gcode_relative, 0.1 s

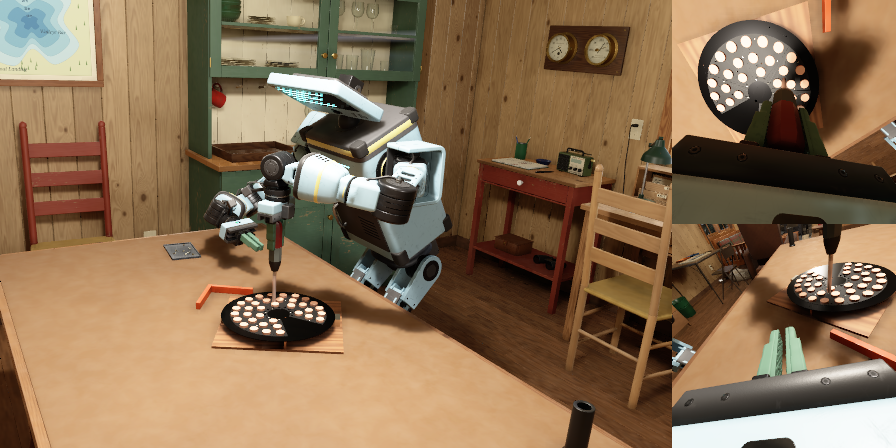R 436 9 107, -24 93 -29, 97 25 0, 7. L 500 242 199, 0 0 -100, -86 -50 0, 32. Base. Camera 1221 1584 719, -54 -79 -29, -84 55 6

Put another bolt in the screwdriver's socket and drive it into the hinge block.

T1 G91 G1 X0.0 Y0.0 Z0.0 A0.0 B0.0 C0.0 S8.4
T2 G91 G1 X0.6 Y0.2 Z-2.0 A0.0 B0.0 C0.0 S0.0
